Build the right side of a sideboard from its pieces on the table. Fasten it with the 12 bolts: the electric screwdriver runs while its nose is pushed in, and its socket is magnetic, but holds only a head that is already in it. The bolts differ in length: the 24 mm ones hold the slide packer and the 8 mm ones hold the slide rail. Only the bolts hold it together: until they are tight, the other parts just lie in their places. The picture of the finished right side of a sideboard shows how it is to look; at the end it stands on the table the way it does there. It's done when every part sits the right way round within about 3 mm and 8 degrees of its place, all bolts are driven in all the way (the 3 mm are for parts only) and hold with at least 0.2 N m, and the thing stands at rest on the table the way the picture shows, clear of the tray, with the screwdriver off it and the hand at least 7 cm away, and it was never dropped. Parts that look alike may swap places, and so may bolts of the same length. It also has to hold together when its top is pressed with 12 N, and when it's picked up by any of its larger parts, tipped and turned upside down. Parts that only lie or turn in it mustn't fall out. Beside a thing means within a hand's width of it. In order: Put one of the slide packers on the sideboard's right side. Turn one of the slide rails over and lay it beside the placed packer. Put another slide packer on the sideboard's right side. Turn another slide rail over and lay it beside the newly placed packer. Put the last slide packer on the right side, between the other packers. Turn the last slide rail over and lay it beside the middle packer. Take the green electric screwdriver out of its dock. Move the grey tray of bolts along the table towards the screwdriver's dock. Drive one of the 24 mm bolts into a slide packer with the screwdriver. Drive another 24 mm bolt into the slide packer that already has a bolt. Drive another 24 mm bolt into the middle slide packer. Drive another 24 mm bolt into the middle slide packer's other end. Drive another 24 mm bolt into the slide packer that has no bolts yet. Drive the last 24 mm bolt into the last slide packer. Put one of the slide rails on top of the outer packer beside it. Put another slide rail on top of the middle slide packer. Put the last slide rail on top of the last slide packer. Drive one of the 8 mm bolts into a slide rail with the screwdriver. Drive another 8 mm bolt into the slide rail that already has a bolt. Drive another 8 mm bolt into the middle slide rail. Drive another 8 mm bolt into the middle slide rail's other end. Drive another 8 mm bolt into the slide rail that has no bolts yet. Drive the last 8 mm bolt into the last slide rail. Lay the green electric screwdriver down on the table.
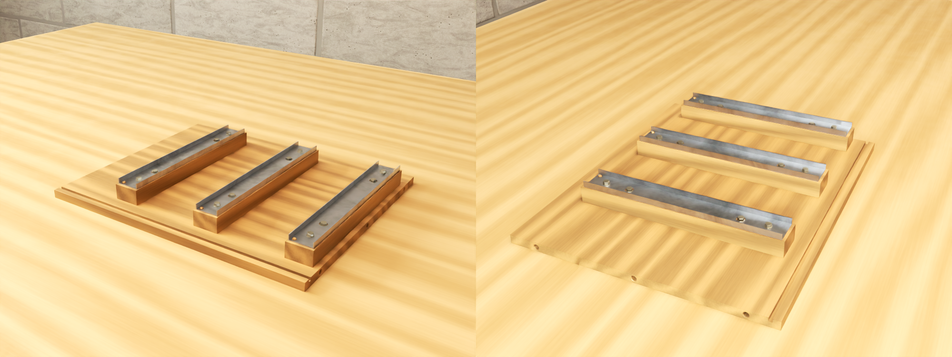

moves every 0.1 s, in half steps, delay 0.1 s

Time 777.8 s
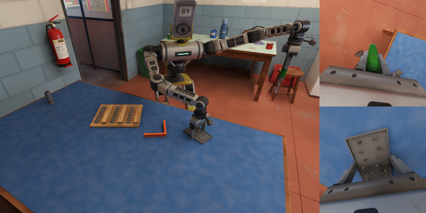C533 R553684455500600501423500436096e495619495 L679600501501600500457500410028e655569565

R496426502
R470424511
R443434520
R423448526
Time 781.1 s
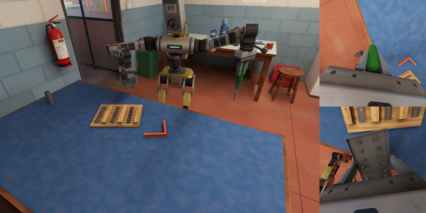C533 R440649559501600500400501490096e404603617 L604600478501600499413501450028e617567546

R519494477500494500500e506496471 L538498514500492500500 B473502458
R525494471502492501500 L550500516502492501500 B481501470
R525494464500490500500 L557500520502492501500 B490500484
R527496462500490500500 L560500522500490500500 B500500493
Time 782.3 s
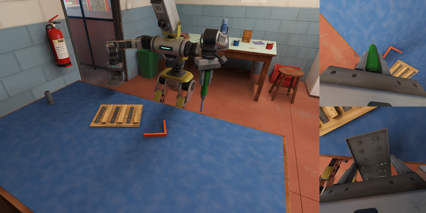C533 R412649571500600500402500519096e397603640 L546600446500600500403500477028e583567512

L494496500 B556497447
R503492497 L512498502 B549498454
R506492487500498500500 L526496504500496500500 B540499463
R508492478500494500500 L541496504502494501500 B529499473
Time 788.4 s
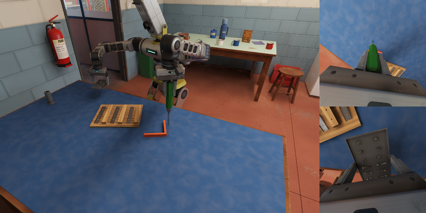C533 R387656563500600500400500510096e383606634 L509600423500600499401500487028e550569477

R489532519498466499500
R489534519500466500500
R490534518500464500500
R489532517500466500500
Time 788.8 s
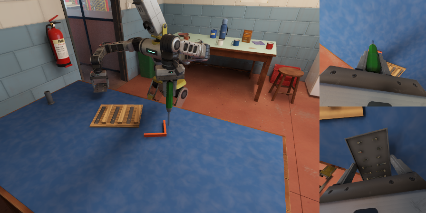C533 R384665567500600499402500483096e384608639 L509600423500600499401500487028e550569477

R487530518500468500500
R491532516500472500500
R494536510499482502500
R496536505500490500500
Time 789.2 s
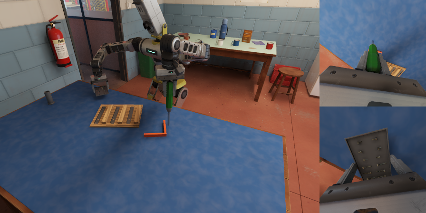C533 R382675570500600499409500460096e385611642 L509600423500600499401500487028e550569477

R499530502
R501524498
R503516500
R502510501
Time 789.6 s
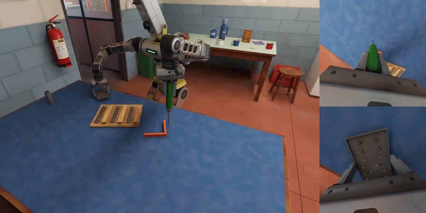C533 R382681570501600499409500458096e386613642 L509600423500600499401500487028e550569477

R499508502
R500506500
hold
hold
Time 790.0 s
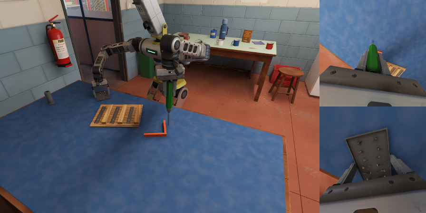C533 R381684570501600499409500458096e386614641 L509600423500600499401500487028e550569477

hold
hold
R500500500500500500514
hold
R502502501500500500500
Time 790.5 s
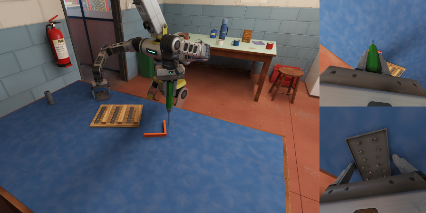C533 R381684570500600499409500458110e386614641 L509600423500600499401500487028e550569477

hold
R500498503
R500484503
R502468501
R502448501
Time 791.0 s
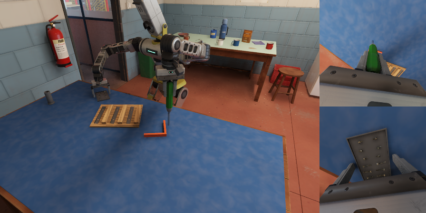C533 R382682570500600499409500458110e386614642 L509600423500600499401500487028e550569477

R500436500
R500446500
R500464500
R500482500
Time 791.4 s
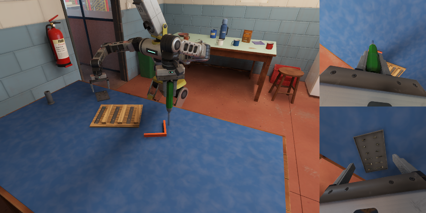C533 R382670570500600499409500458110e385610643 L509600423500600499401500487028e550569477

hold
hold
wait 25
R500500503500492500492
R502504504500480500500
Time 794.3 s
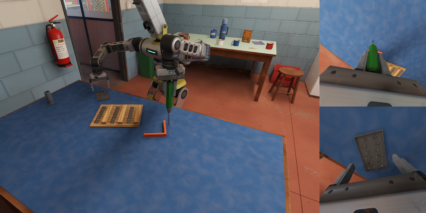C533 R382669570500600499409500458110e385609643 L509600423500600499401500487028e550569477

R502508504500464500476
R503510505500446500500e500494503
R505512507500436500484
R505512507500434500500
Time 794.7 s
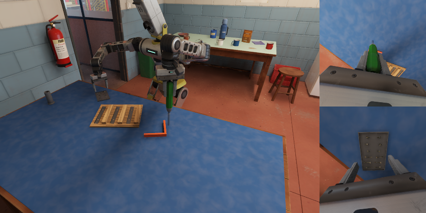C533 R382670571501600499424500435086e385609644 L509600423500600499401500487028e550569477

R503514505500434500484
R503512505500434500500
R503512508500434500484
R503512508500434500500
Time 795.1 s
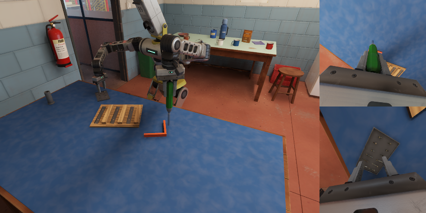C533 R383673572501600499465500406054e386609645 L509600423500600499401500487028e550569477

R503514508500434500484
R505512507500434500500
R503510505500442500492
R502508504500454500500
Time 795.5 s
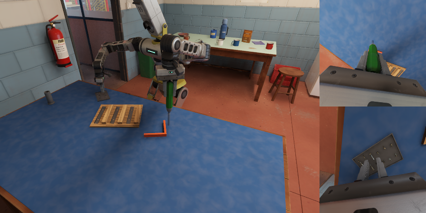C533 R384676574501600500514499401022e386609646 L509600423500600499401500487028e550569477

R502504504500472500500
R502502501500488500500
hold
hold
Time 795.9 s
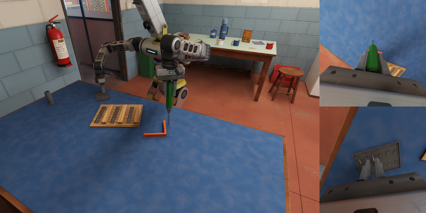C533 R384677575500600500537499407014e386609646 L509600423500600499401500487028e550569477

hold
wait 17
R502504501500500500503
R503512500500498500500
R503520500
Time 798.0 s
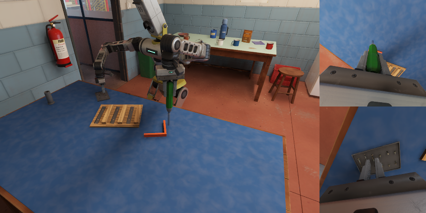C533 R384678575500600500537499407017e386610646 L509600423500600499401500487028e550569477

R502522501500496500495
R500520500
R498514499
R496508499
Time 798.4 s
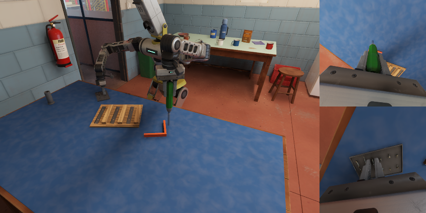C533 R385682575500600500539500408012e386611646 L509600423500600499401500487028e550569477

R496504499
R496502499
hold
hold
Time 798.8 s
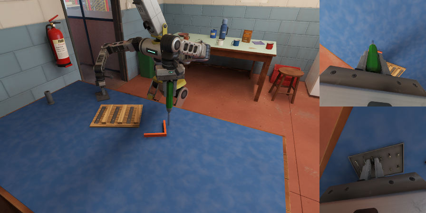C533 R384683574500600500539500408012e386612645 L509600423500600499401500487028e550569477

R500498500500500500495
hold
hold
hold
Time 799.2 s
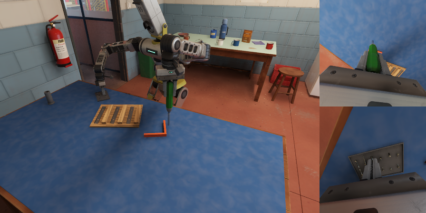C533 R384683574500600500539500408003e386612645 L509600423500600499401500487028e550569477

hold
R504500501
R506500502
R507502504
R506502502
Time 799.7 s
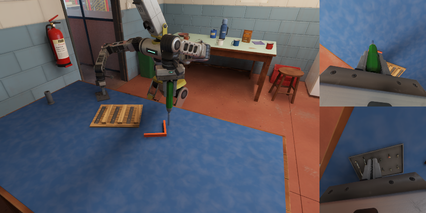C533 R385683575500600500539500408003e386612645 L509600423500600499401500487028e550569477

R504504501
R502508501
R502506501
hold
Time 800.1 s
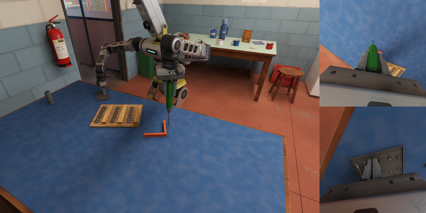C533 R385683575500600500539500408003e386612645 L509600423500600499401500487028e550569477

hold
R502502501500500500495
hold
R500502500
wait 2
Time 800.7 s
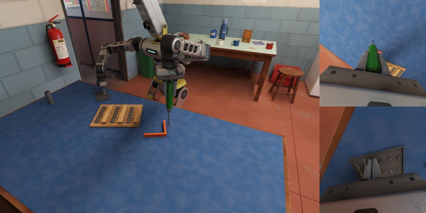C533 R386683575500600500539500408002e387612646 L509600423500600499401500487028e550569477

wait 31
R500500500 L499498502
R500486500 L487498515500502500500
R501466498500500497500e497482503 L474498533500506500500
R511454491499508483500 L457498553500510500500
R524454478497518466500 L443500570500512500500
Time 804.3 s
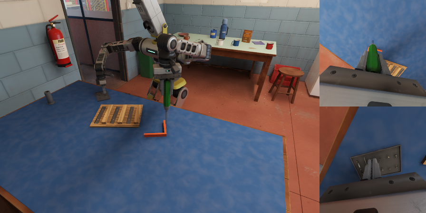C533 R386679575503600499538498408002e386610646 L505600427500600499401500490028e551569477

R531466466495524454500 L438500579500514500500
R535480462493528447500 L437498580502514501500
R538486461493530444500 L438498579502514501500
R537486460494530442500 L437500580501514498500
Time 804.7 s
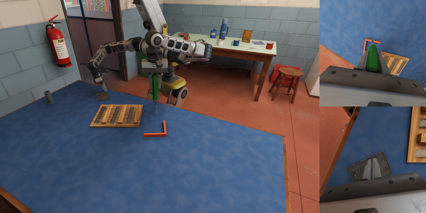C533 R393672567537593492517485403002e385610643 L491600444500600499400500500028e552568478

R538484459494528442500 L435500579501514498500e471482504
R535484459493530444500 L435500579500514500500
R534482458493530444500 L437500580502514501500
R534480458493530444500 L437500580502514501500
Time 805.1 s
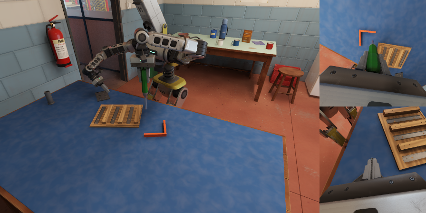C533 R401668558569568476486480403002e386616639 L477600462501600499401501511028e546565478

R531480458493530444500e508530491 L437500577500514500500
R528478458493530444500 L437500577500514500500
R527478460493530444500 L437500577500514500500e444476513
R524480460494528445500 L438502579500514500500
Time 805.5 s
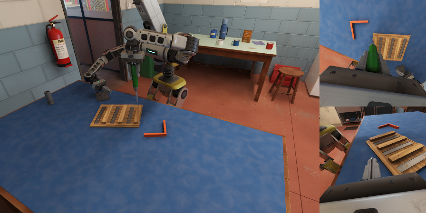C533 R408663548584528453454489412002e389625637 L462601481501600499403501523028e532560480

R519484466495522454500 L438500579500514500500
R512488476496516468500 L438500576502514501500
R508492488499510483500 L438500576502514501500
L437500577500514500500
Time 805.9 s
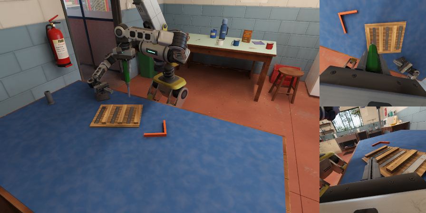C533 R411661543582506443442500418002e391631637 L449602496500600499405501532028e521557483

L435498579500514500500e428484538
L435498579500514500500
L438498579500514500500
L438500579502514501500
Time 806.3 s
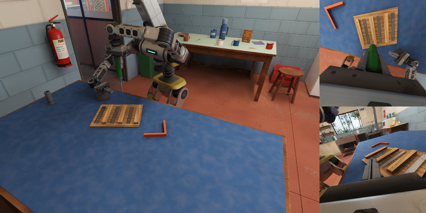C533 R411660542581505442442501419002e392632637 L435602513501600499409501542028e505554491

L437500577502514501500
L437500577500514500500
L437502577500514500500
L438502576499512502500
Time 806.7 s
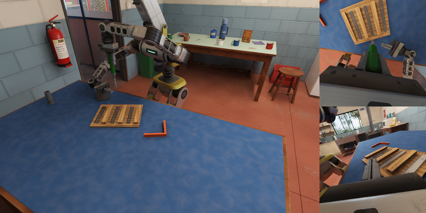C533 R411661542581505442442501419002e392631637 L421602531501600500414501552028e489555502

L450500562499510502500
L464500545502508501500
L481500523502504501500
L495498506
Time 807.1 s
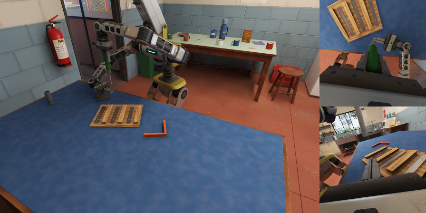C533 R411661543581505442442501419002e392631637 L411603543501600500418501558028e478558516

hold
hold
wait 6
L500500500
L500516500
